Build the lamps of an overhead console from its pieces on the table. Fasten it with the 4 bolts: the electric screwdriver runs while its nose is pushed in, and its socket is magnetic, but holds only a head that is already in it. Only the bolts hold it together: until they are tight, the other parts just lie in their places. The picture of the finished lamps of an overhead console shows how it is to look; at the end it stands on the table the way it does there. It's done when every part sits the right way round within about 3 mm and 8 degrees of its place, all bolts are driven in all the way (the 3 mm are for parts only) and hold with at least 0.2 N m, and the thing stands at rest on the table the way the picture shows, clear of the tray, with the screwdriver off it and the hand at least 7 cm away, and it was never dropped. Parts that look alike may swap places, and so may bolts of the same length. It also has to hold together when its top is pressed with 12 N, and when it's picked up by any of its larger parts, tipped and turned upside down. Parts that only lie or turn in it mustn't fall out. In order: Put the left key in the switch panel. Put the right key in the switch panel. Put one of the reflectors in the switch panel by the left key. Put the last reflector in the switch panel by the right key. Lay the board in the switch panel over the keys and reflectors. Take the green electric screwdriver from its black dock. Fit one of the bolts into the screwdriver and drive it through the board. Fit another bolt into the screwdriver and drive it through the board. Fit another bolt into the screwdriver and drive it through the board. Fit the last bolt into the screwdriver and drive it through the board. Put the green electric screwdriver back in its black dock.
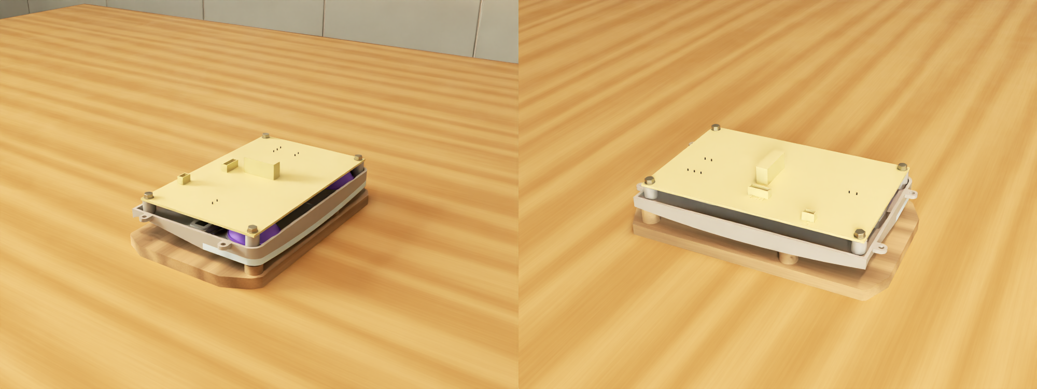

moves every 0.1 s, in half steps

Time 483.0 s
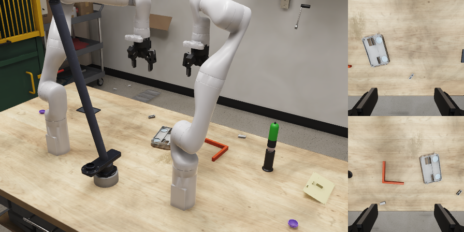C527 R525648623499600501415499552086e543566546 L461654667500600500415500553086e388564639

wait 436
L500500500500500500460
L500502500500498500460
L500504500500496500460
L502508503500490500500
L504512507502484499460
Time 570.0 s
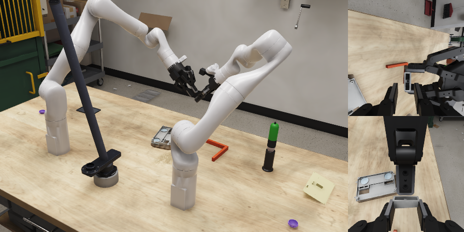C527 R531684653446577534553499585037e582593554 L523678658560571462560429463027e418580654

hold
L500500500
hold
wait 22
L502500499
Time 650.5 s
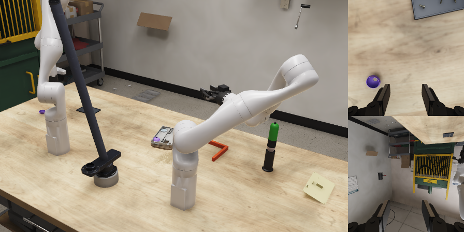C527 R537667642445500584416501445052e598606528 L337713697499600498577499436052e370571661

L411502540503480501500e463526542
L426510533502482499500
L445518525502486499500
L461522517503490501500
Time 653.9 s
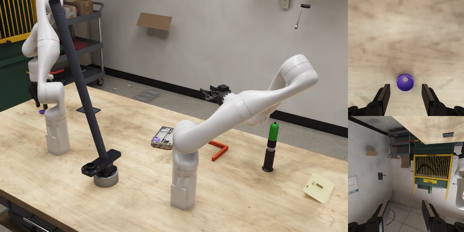C527 R537667642445500584416501445052e598606528 L320725704500600499585500447052e357582677

L498528501
L500520500
L500510500
L502506499
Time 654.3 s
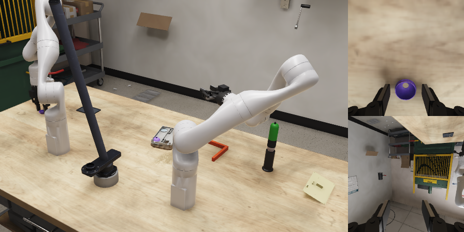C527 R537667642445500584416501445052e598606528 L320730705500600500585500447052e355584679

hold
hold
L500500500500500500488
hold
hold
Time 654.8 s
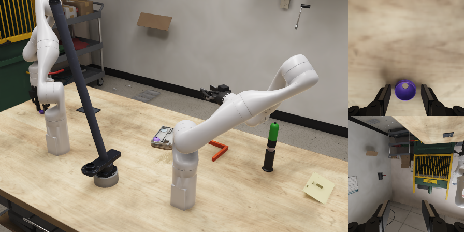C527 R537667642445500584416500445052e598606528 L320730705500600500585500447041e355584679

hold
L500500500500500500497
hold
L500500500500500500497
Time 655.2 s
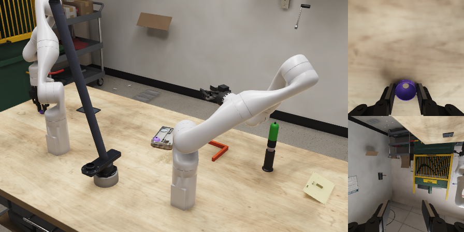C527 R537667642445500584416501445052e598606528 L320730705500600500585500447035e355584679

hold
L500500500500500500490
L500500500500500500490
L500500500500500500490
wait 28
L500496500
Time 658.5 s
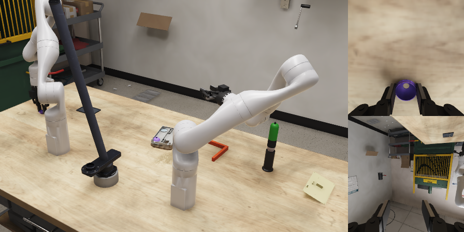C527 R537667642445500584416501445052e598606528 L320730705500600500585500447034e355584679

L501490502
L503482501
R500500500500500500503 L511474498499504498500e519488488
R498500501498500501503 L523466495497508495500
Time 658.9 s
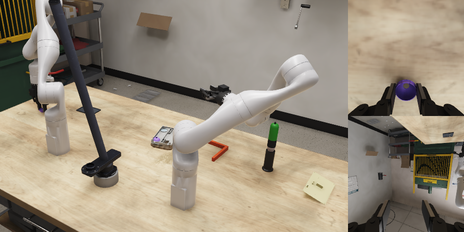C527 R537667642445500584416501445052e598606528 L321727704501600500584499446034e357582677

R495502503498498504503 L542464495494512490500
R490502506495498508495e507510507 L561470495489518483500
R486506511491496513500 L579474495489524479500
R479508516487494517500 L595476492488528474500
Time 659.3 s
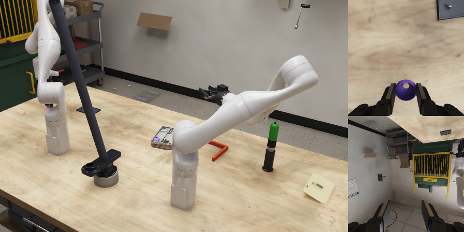C527 R535668643443500582418494443051e599607530 L334720703511599493576487436034e360579674

R475512521483492522500 L604474493489528471500
R470514524481492526500 L610474487489530467500
R468516525479492527500 L611476484490530466500
R464514525479490527500 L607474486492528465500
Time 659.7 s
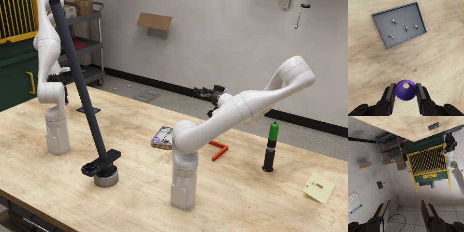C527 R529671648439500579425471441051e600611539 L357714701529594481555467423034e360579673

R462512526478490526500 L607474489494528464500e497512514
R462512526478490526500 L605474490495528463500
R467512526478492526500 L608476488495526463500
R466514524476492525500 L608476488497524462500
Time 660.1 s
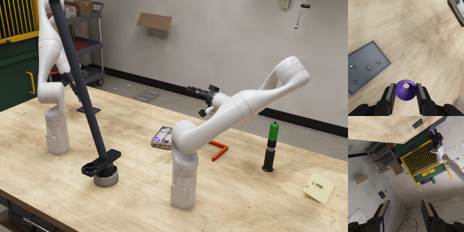C527 R521674654433499574437447443051e599614550 L380708698547583470528454416034e360581676

R466514524476490525500 L608474488499524461500
R467514526476490525500 L607474489501522461500
R469514526476490525500 L605474490503520460500
R467512526475490523500 L604474488504520457500
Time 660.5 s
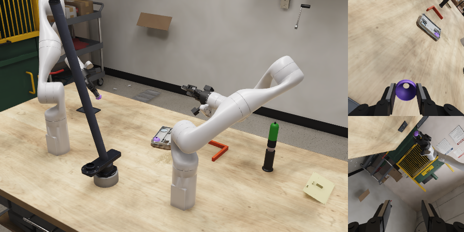C527 R514677659428499569454426450051e597617560 L403702696562568461499450413034e358585681

R468514525475492521500e491516541 L604476488504518457500e497534537
R465512527476492522500 L607474486504516457500
R466512529475490523500 L612474486506516458500
R465512527473490522500 L612476486506514458500
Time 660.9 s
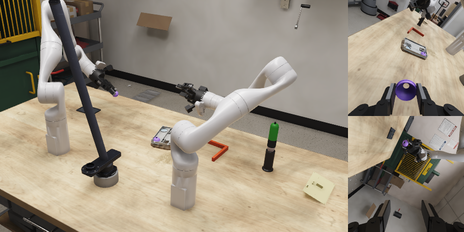C527 R507679665424499565469413461051e595621570 L423697693573551454476456413034e359592688

R465514527472490520500 L612478486506512458500
R465514527472490520500 L609480485507510455500
R465512527472492520500 L607480486509508454500
R463512528474492519500 L606480487508506457500
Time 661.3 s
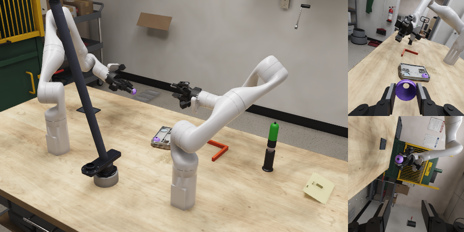C527 R500682670419499559485403479051e590623580 L447692690581529448455472415034e360604698

R462510529476492518500 L604480488508504460500e525564543
R462508529480494513500 L595480489509502461500
R463506528485496510500 L578482493507500467500
R466504524490498506500 L560486497506498475500
